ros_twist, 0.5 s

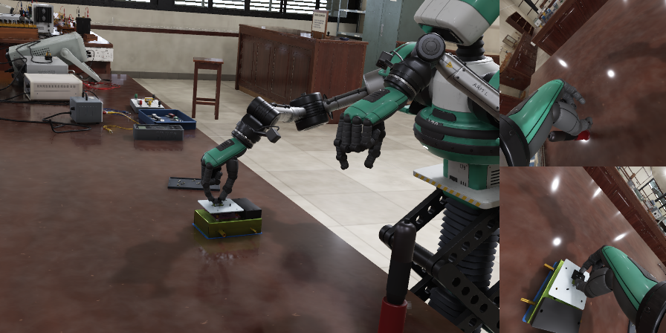R 634 -107 86, 0 -5 -100, 100 4 0, 4, tips 16 34 124, 15 62 125, 7 44 69, -10 41 62, -22 40 56. L 519 296 277, -1 0 -100, -100 0 1, 19, tips 15 -23 124, 15 -71 126, 6 -44 74, -9 -40 66, -21 -39 59. Base. Camera 1098 1225 540, -36 -89 -26, -93 36 8

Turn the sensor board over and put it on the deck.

right_twist: {linear: {x: 0.000, y: 0.000, z: 0.002}, angular: {x: 0.00, y: 0.00, z: 0.00}}
right_gripper: {position: 0.002}
right_thumb: {thumb_x: 0.000, thumb_y: 0.000, thumb_z: 0.000}
right_index: {index_x: 0.000, index_y: 0.000, index_z: 0.000}
right_middle: {middle_x: 0.000, middle_y: 0.000, middle_z: 0.000}
right_ring: {ring_x: 0.000, ring_y: 0.000, ring_z: 0.000}
right_little: {little_x: 0.001, little_y: 0.000, little_z: -0.002}
left_twist: {linear: {x: 0.000, y: 0.000, z: 0.000}, angular: {x: 0.00, y: 0.00, z: 0.00}}
left_gripper: {position: 0.020}
left_thumb: {thumb_x: 0.000, thumb_y: 0.000, thumb_z: 0.000}
left_index: {index_x: 0.000, index_y: 0.000, index_z: 0.000}
left_middle: {middle_x: 0.000, middle_y: 0.000, middle_z: 0.000}
left_ring: {ring_x: 0.000, ring_y: 0.000, ring_z: 0.000}
left_little: {little_x: 0.000, little_y: 0.000, little_z: 0.000}
cmd_vel: {linear: {x: 0.000, y: 0.000}, angular: {z: 0.000}}
